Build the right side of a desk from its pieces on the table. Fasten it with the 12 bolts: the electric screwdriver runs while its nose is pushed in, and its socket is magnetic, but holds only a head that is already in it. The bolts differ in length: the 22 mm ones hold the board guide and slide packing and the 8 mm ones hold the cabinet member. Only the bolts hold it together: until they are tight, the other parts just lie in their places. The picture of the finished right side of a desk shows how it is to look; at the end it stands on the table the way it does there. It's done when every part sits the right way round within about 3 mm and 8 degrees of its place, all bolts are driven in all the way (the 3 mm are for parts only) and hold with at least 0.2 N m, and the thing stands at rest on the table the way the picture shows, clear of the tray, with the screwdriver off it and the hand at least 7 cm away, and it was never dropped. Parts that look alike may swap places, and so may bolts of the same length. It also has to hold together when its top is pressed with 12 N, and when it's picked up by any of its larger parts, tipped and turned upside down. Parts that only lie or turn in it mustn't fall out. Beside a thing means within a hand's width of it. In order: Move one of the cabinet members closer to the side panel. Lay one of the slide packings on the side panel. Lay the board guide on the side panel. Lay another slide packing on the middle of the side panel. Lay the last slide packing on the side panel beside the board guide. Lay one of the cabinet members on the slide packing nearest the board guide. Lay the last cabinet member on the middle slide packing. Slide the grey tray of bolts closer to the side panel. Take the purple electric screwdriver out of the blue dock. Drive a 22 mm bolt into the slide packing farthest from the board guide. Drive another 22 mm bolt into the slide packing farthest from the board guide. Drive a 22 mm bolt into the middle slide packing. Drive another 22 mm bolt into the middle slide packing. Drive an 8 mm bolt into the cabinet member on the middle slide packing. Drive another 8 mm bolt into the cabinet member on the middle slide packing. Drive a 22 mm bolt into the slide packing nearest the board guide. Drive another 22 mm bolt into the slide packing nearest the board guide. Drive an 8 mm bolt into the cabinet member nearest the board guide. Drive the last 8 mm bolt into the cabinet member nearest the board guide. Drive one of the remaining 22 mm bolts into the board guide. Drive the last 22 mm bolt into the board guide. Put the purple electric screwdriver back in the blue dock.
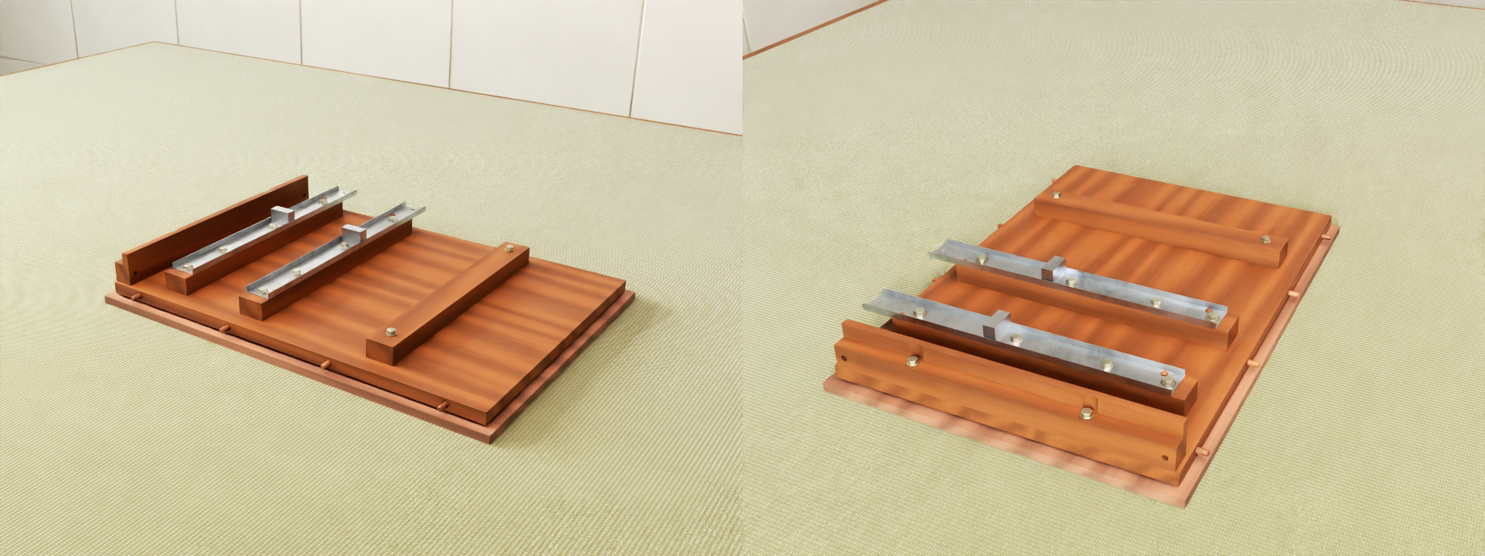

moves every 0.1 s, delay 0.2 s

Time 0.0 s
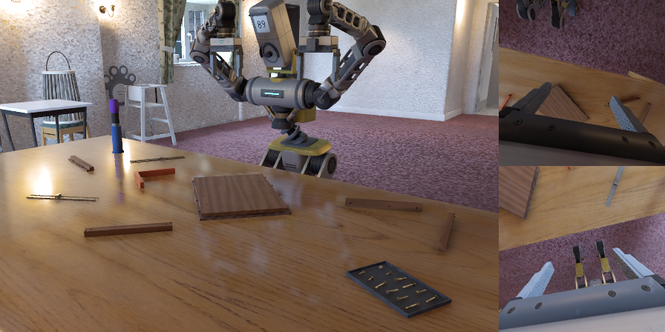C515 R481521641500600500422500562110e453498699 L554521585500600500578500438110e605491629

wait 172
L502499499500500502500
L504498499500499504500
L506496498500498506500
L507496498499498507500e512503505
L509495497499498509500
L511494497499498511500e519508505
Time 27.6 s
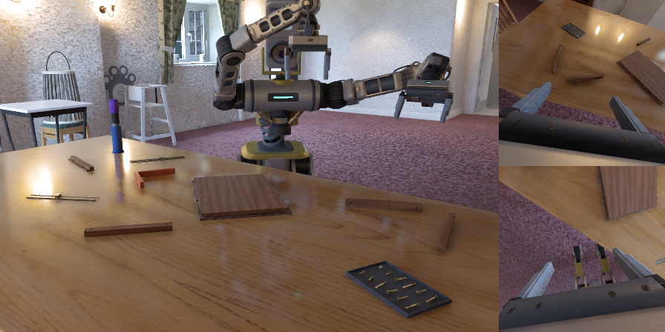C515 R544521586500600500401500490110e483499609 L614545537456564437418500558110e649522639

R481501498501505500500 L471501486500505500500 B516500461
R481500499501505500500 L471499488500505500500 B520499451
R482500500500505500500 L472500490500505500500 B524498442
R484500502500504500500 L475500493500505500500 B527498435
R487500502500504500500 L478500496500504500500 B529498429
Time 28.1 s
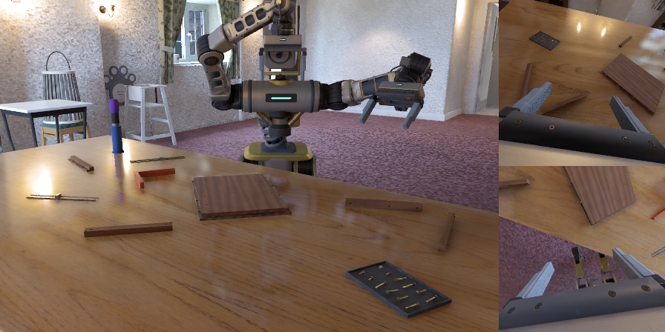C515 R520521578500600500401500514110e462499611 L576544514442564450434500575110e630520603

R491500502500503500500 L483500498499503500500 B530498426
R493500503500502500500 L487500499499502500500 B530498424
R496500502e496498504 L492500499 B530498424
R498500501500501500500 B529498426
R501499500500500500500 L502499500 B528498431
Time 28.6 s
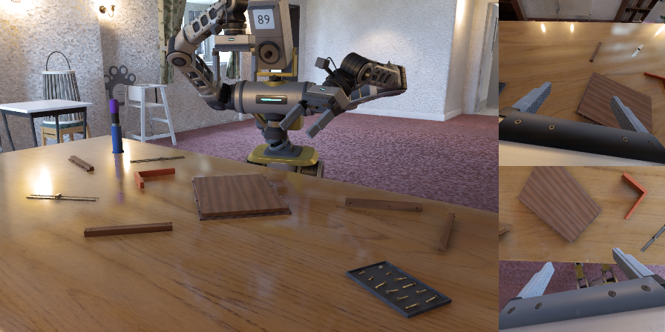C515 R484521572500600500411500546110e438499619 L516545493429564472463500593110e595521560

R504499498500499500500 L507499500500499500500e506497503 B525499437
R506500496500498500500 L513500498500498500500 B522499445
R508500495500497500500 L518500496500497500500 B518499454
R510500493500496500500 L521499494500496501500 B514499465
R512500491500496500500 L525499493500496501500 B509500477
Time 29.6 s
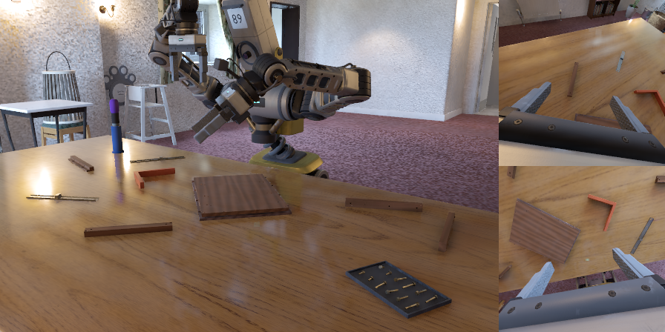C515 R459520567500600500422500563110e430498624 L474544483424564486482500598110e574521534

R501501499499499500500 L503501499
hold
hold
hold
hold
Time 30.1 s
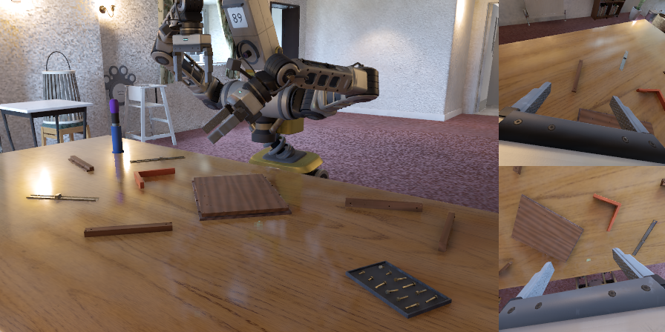C515 R460521566500600499420501561110e431498624 L478545483425564484480500598110e576521535

hold
R500500500
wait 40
R499501500499501500500
R495504499498505500500e496497507
R488508497497510500500e492494513
R480513494494516499500e487494517
R473518491492522498500
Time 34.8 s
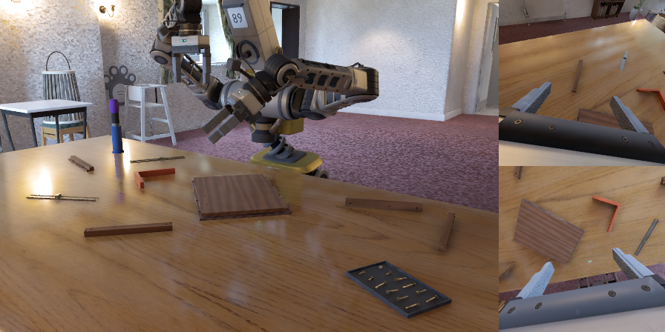C515 R458523566500600497425502567110e429497627 L478545483425564484480500598110e575521535

R466522489490527498500e477506519
R462524488489530497500
R461524488489531496500
R462525488489530495480
R463525487488530493500
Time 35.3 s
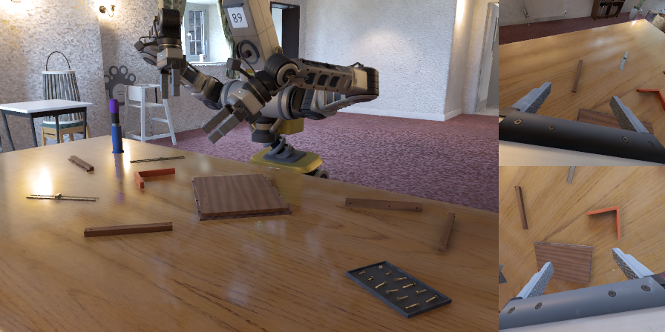C515 R440534560499598479468520593110e417500637 L478544483425564484480500598110e576521535

R462526487488530492460e481514518
R462527487488529491469
R462526487488529490477
R462525489487528488500
R463524490487528487497
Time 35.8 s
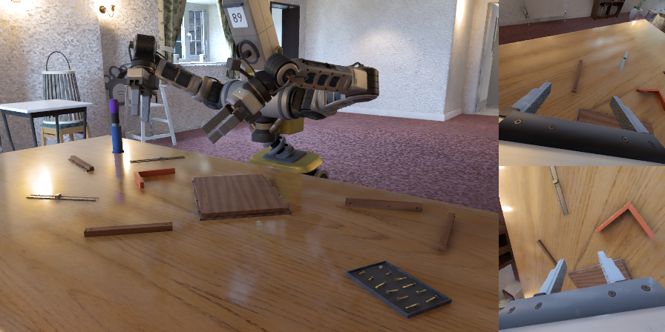C515 R419549552496591459526541588040e406509645 L478545483425564484480500598110e576521535

R463524490487527486500e489517513
R463524488487526485500
R461524488487526484500
R460525488487525483500
R461525488487524482500
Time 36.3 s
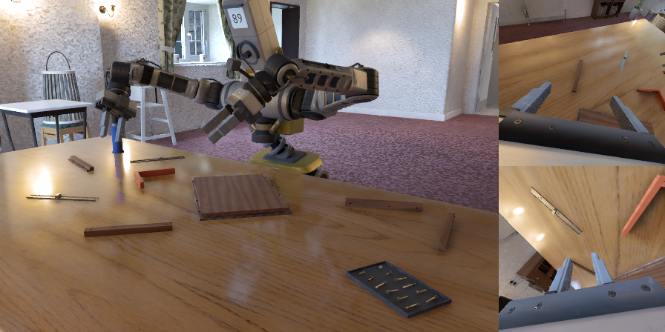C515 R398562546494580440575543550037e400520651 L478545483425564484480500598110e575521535

R461524488486523481500
R461523489486522480500
R462523490487521480500e497522497
R467521489488518483500
R475520488490514486500
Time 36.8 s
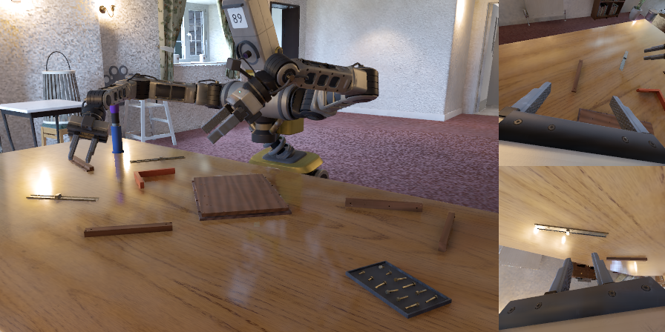C515 R377576540492566425599517504037e397534651 L478544483425564484480500598110e576520535

R484518489494509490500
R491513491496505495500
R497508494498502498500
R500505496
hold
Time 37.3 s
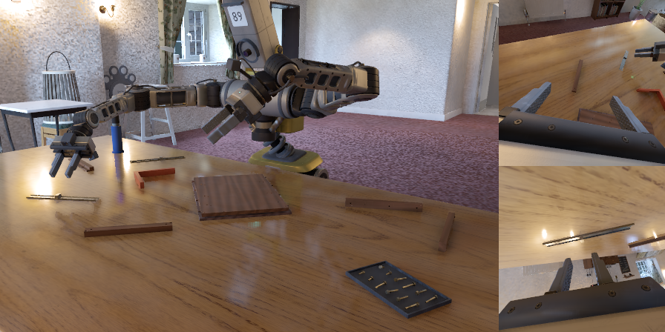C515 R368584535490558419599500488037e398542646 L478545483425564484480500598110e576520535

R500500499
hold
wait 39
R500501499500500500503
R500502498
R500504496500500500494
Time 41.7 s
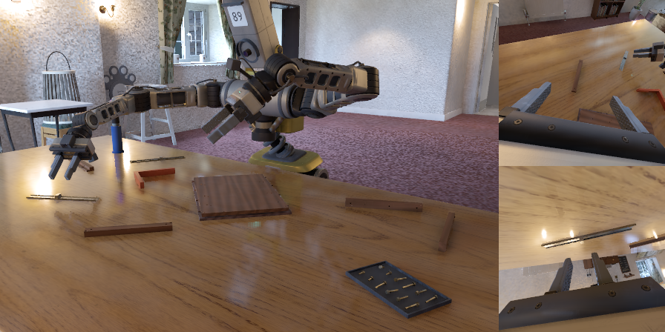C515 R368584534490559420599500488037e399543646 L478545483425564484480500598110e576520535

R500507493
R500509490500501501495
R501510489
R501511490500500500497
R501510492
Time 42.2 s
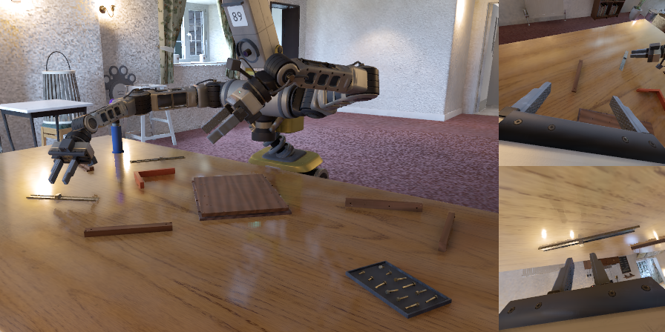C515 R369588531489558420599501487030e401545641 L478545483425564484480500598110e576520535

R500509494
R500508496
R500507498
R500505498
R500503499500500500503
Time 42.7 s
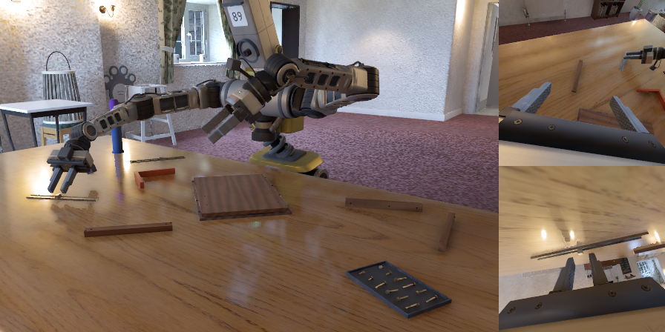C515 R369593527490559420599500487027e403549637 L478545483425564484480500598110e576520535

R500503500
R500502500500500500496
R500501500
R500500500500500500471
hold
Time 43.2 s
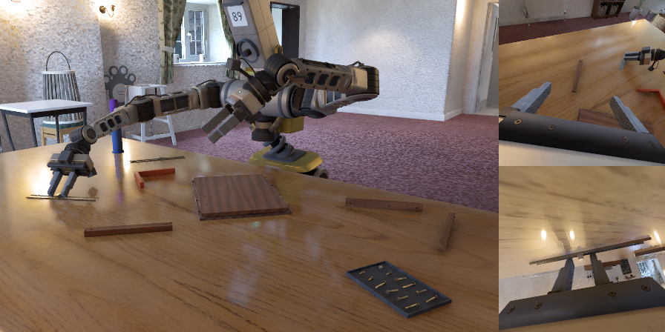C515 R369595527490559420599500487026e404550636 L478545483425564484480500598110e576520535

hold
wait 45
R500498500 L498504500
R500495500 L495509499500500500485
R500491500 L490517498
R502487500 L486524496500500500460
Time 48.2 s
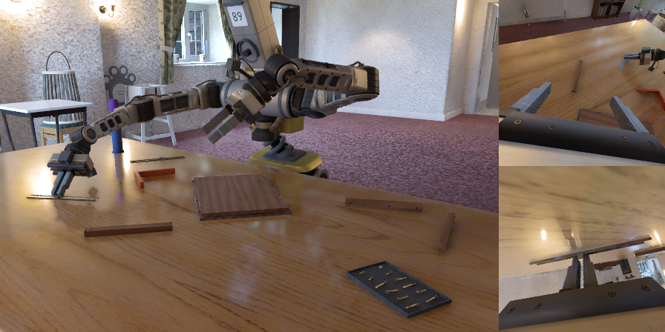C515 R369594527490559420599500487007e404550636 L477546483425564484480500598110e575521534

R507484501500499500500 L482531494500501500471
R513484501500497500500 L478535492500501500475
R521487497501495500500 L476539492
R529493493501492500500 L478541492
R537496492501490500500e501494498 L480539492e475517496
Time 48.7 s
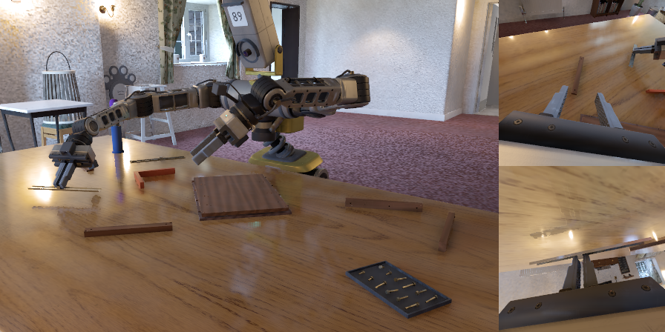C515 R373587527492559419600501490007e402545639 L467561480425564486481500598043e565528531

R541498493500490500500 L480534493
R542497494500490500500 L482527494499501500500
R541498494501489499500 L485520494
R541498493500489499500 L489513496
R542500493500489500500 L494507498
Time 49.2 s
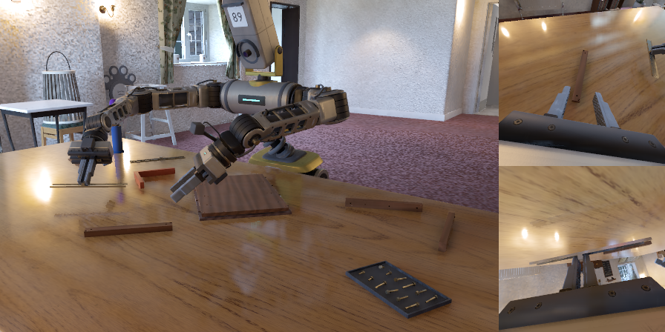C515 R394585523506560420600501508007e402543637 L457580476425564486482500598043e552537530

R542501493500489500500 L498503499
R541501492499489499500e506502490
R537503493499490499500
R532507496499492500500
R524512498500494500500
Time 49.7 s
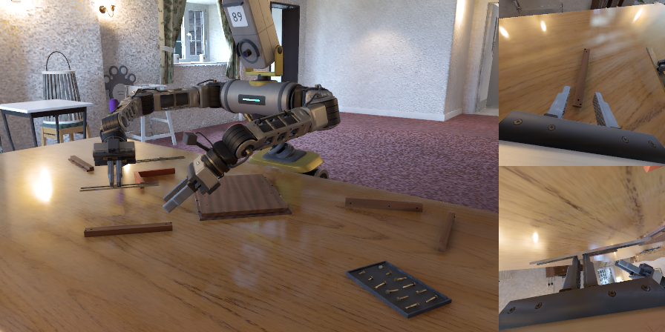C515 R416585519523559423596500529007e405544633 L454583475425564486482501598043e550538530

R516512498499496500500
R508512498
R503512499
R500510500
R500507501
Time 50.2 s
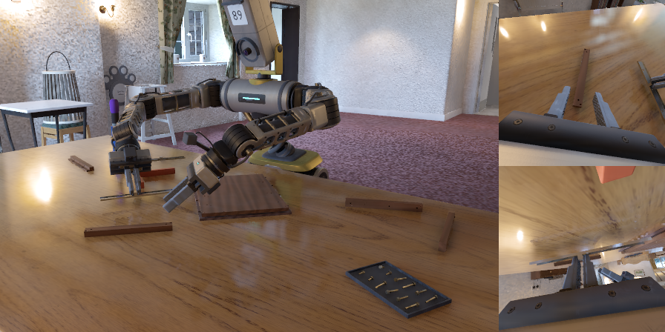C515 R426591518529558424593501536007e407549631 L454583475425564486482501598043e550538530

R500504500
R500504500
R500503500
R499502500
hold
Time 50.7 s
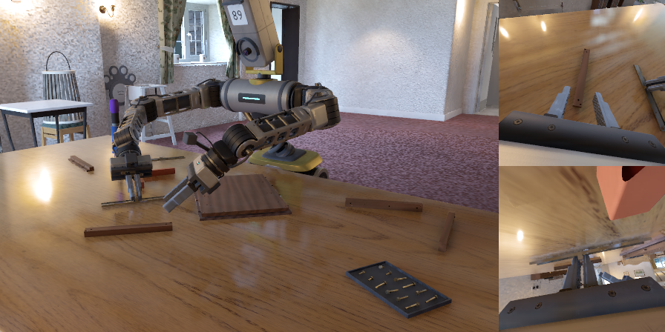C515 R426594518529558424593500536007e407550631 L454583475425564486482501598043e550538530

R500501500
hold
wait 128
L499501500
R500501500501500500515 L498503499501500500503
L496506499
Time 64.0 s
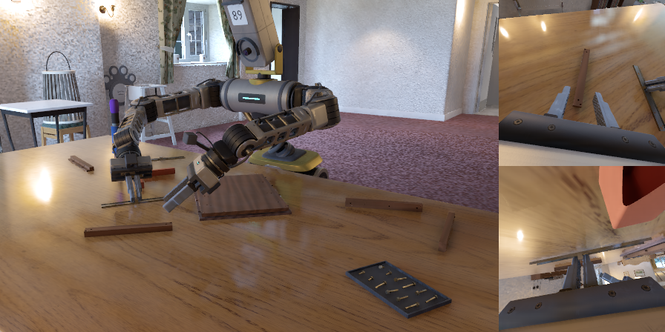C515 R426595518529558424593501536007e407551631 L454583475425564486482501598043e549538530

R499500500 L493509499500500500495
R499498500 L492511499
R500497499 L492514499
R501495499 L492514498
R501493500499500500504 L493513498
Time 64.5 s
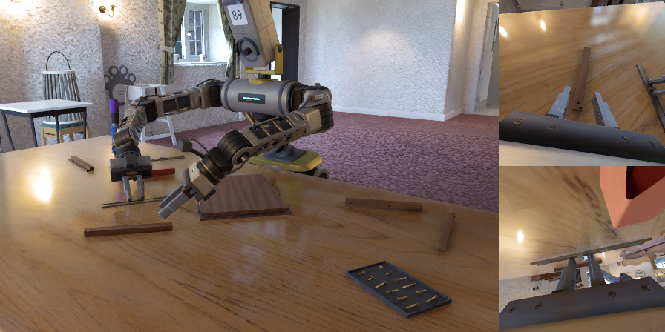C515 R426594518529559425593500536022e407550631 L451588474425564486482500598042e544542530

R499490503 L495511499
R497487506500500500507 L497509500500500500503
R496485510 L498507500
R495484514500500500505 L499506500500500500496
R494484515 L499504500
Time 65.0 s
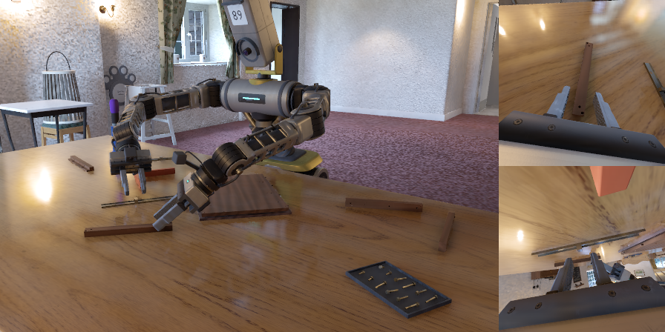C515 R425588520529559424593501536033e405547633 L448594474425564486482500598045e540546532

R494484514 L500502500
R496488511
R497492507e496493506 L501501499
R499497503
R500499501500500499505
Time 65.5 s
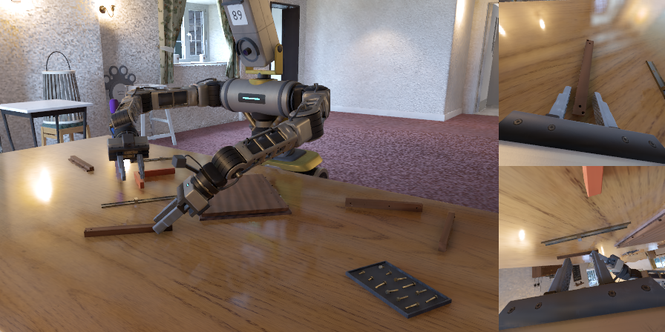C515 R422581527529558424593501536038e401542640 L448595474425564486482500598040e539547532

R500499500
L500501500500500500460
R500500500500499500497
hold
hold
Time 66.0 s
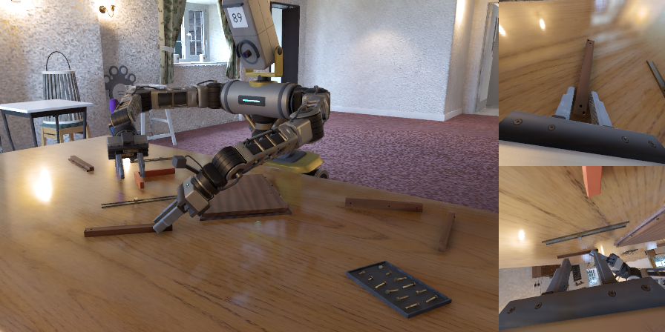C515 R422581527530558424593500536041e401542641 L448595473425564486482500598019e540548532

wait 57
R500499500 L500499500
R500494500 L500493500
R500485500e500484499 L500485500e500484500
R500478500e500474499 L500478500e499476500
R501474500e500472499 L500473500e499473501
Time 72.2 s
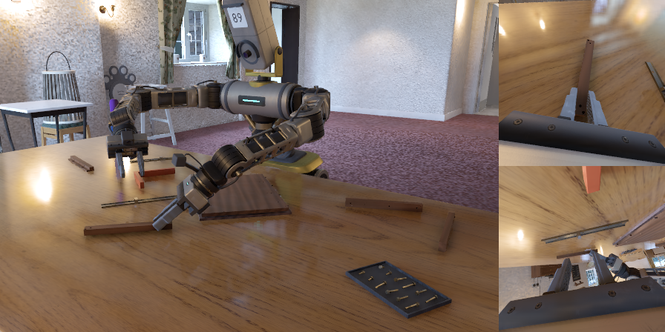C515 R422578527530558424593500537040e401539641 L448592473425564486482500598019e540545531

R500476500e500474500 L500475501e500475501
R500478500 L500478500e500478501
R500484500 L500484500
hold
R500499500 L500499500
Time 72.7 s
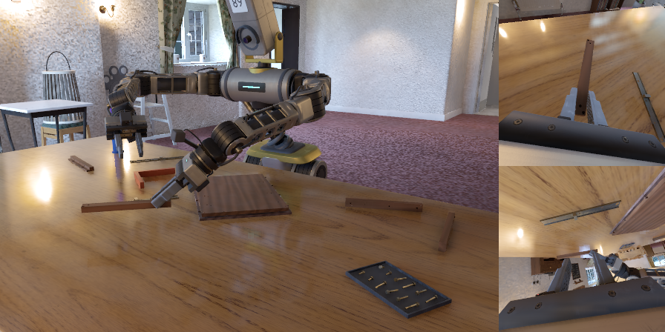C515 R422565527530558424593500537040e401526640 L448580474425564486482500598019e540532531

hold
hold
hold
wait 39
L502499503499502501500
L504497507497505502500
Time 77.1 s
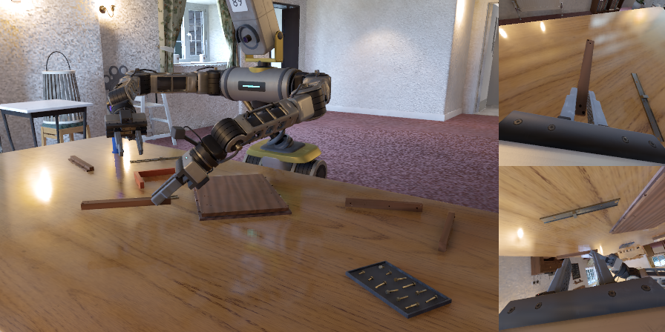C515 R422565527530558424593500537040e401527640 L448579474425564486482500598019e540532531

L508497514493510503500
L512497522489515505500
L516495529486520507500
L518493534483524509500
R502500500500498501500 L519492537481525511500
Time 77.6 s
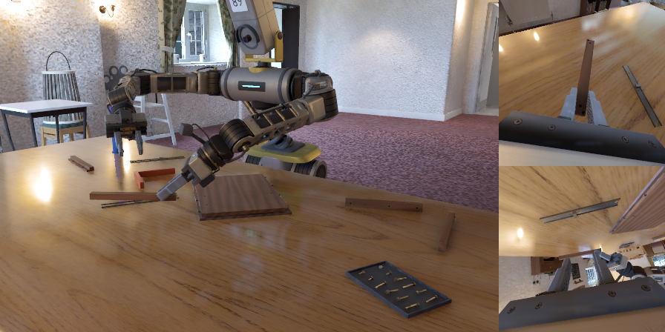C515 R422565527530558424593500537040e401527640 L453578481419558492500513599019e555534530

R505500501498494502500 L520492538480524512500
R509500504496488504500 L521492538480523514500e535516508
R512501507493481506500 L521492539479523515500
R516501509490475507500 L521492539479521516500
R520503512488470508504 L522492539479520517500e528524515
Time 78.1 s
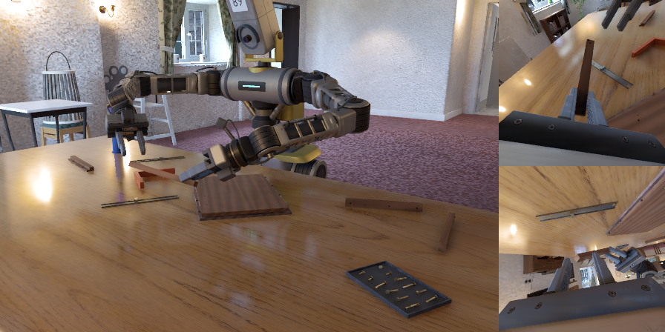C515 R425565528537557426587506549040e401531641 L463574501409540512533551579019e576543533

R522501512485468509500 L523490538478519518500e526528518
R522500512483468508500 L524490536478517519500e523529519
R521499512481469506500 L523491536479516521500e520529521
R521500512479470505500 L522491537479515522500e516530523
R521499512477471503500 L521492535480512521500e512530524
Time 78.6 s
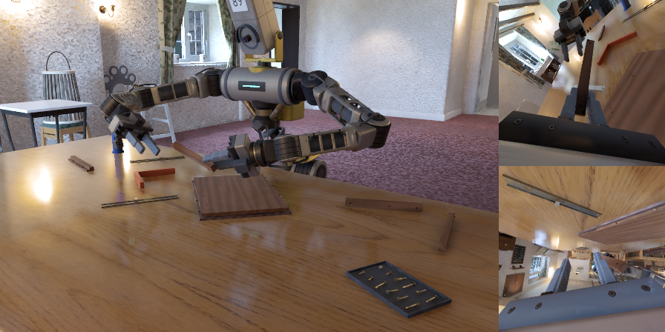C515 R436566535568547443546534582044e404544638 L476569522407519531531588537019e590557543

R520500513477472502500 L519494530483510519500e509527523
R520500514475473500500 L515496523487508515500
R520500514474474498500 L510497516492505511500
R519500514473475496500 L505499509496503506500e500510507
R519499514472477495500 L502500503
